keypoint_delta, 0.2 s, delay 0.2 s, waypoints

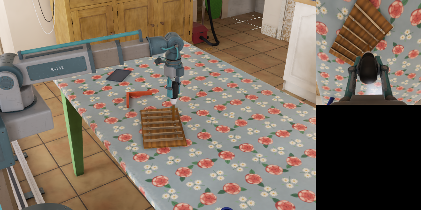R 54 750 1420, 0 100 0, 69 0 73, 36. Base. Camera 914, -1 50 87, 100 2 0

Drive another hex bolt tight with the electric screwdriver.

R500510500512501513491500489 B500499500
